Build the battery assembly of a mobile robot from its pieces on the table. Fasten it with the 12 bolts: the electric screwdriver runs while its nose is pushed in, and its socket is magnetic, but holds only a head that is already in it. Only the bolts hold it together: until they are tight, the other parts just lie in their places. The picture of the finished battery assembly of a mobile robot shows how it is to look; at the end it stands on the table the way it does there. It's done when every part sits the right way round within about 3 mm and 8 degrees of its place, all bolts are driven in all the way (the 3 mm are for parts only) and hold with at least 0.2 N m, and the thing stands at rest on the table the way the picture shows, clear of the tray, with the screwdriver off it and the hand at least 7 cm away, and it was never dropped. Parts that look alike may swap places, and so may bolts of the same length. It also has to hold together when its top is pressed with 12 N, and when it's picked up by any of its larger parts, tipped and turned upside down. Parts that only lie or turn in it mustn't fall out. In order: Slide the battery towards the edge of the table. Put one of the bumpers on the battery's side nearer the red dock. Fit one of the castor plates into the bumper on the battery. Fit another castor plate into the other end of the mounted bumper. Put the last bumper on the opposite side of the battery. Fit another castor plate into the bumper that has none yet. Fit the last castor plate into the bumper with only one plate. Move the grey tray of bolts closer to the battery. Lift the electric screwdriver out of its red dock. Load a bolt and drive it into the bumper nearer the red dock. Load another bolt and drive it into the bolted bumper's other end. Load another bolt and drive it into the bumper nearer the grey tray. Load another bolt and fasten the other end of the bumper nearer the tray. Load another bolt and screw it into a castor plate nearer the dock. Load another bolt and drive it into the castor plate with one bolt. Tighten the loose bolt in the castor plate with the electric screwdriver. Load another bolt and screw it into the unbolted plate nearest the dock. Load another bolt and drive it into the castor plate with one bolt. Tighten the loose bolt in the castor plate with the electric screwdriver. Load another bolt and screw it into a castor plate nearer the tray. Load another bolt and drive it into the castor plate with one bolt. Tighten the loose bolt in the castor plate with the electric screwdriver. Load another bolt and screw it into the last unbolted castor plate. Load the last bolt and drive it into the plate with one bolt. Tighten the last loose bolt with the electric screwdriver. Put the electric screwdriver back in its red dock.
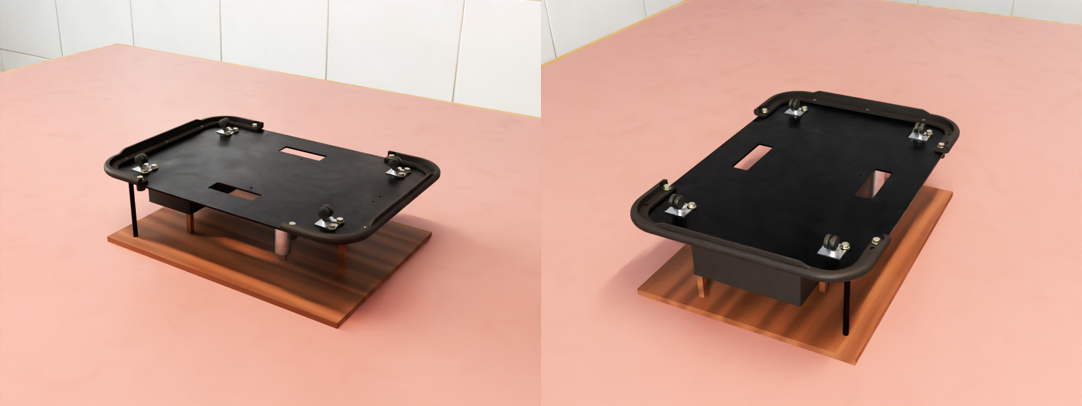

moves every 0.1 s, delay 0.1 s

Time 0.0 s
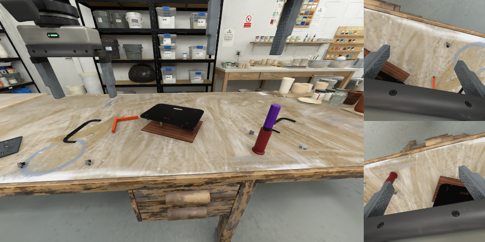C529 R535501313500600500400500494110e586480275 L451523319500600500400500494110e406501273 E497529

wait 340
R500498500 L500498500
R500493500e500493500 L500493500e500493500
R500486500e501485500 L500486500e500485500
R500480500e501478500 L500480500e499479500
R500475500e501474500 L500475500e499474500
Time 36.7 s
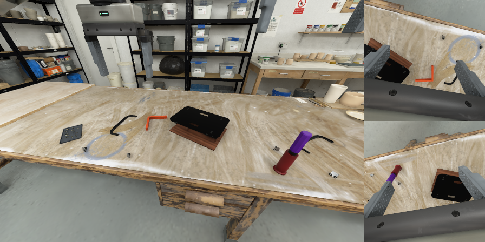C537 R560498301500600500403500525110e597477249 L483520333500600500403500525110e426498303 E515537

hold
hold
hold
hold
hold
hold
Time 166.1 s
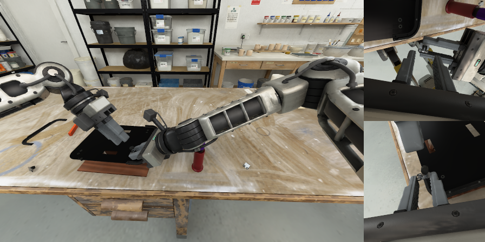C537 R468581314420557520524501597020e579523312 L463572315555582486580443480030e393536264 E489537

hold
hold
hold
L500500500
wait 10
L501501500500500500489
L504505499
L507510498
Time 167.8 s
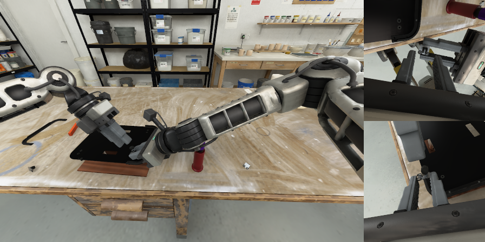C537 R468581314420557520524501597020e578523312 L464573315555582486580443480019e393536264 E489537

L509513498
L508512498499500500500
L505507498
hold
L500500500
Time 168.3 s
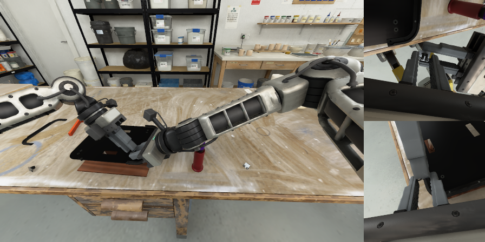C537 R468581314420557520524501597020e578523312 L467577314555582485580443481019e393538265 E489537

L500500500500500500488
hold
L500500500
hold
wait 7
R500500500500500500514
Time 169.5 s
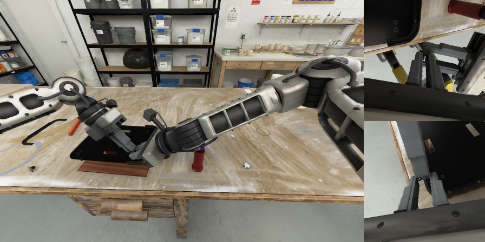C537 R468581314420557520524501597020e578522312 L467577314555582485580443481008e393538265 E489537

hold
hold
hold
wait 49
R501499500500500500504
R509494498 L495494501501501500500
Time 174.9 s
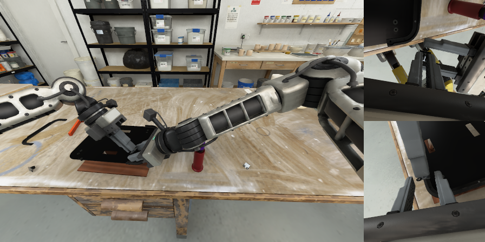C537 R468581314420557520524501597034e579522312 L467577314555582485580443481008e393538265 E489537

R520488495 L490487502501503501500
R529482493499501498500 L491490503503507502500
R534479493497503494500e522458481 L495500503505512503500
R528480495495505490500 L497507502506516504500
R520483499494508487500 L498508502507517505500
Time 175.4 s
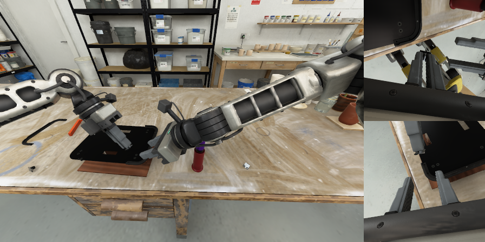C537 R484571311428566521530503595038e589506304 L464576316547586482576449460008e395537267 E489537

R515486502493509485500e487452479 L498509503507517505500
R513486502492509485500e491470485 L498508503507516505500
R513486501492509485500 L498509503506516505500
R514485500492509485500 L498508503506517505500
R514485499492509485500 L498508503507517505500
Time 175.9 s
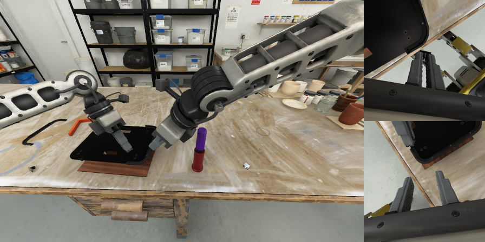C537 R491564311450584521545505589038e584489295 L463580317534592480565461434008e399536272 E489537

R514485499492509485500 L498508503507516505500
R514485500492509485500 L498508503507516504500
R515486500492509485500 L498508504507517504500
R516487500491509486500 L498508504507517505500
R517489500490509487500 L498508504507517505500
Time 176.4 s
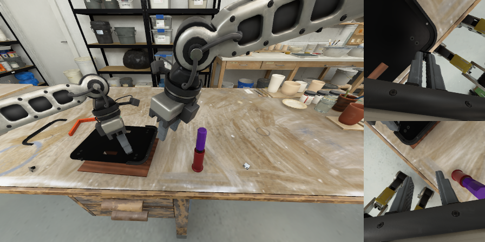C537 R499556311479597513561503579038e580484293 L461584319520597484543476413008e402536274 E489537

R519492501489509488500 L498508503506517505500
R521494501489509489500 L498508503506516505500
R523497501488509489500 L499508504507516504500
R523499501487509490500 L499508505507517504500
R523500501487510491500 L498508504506517505500
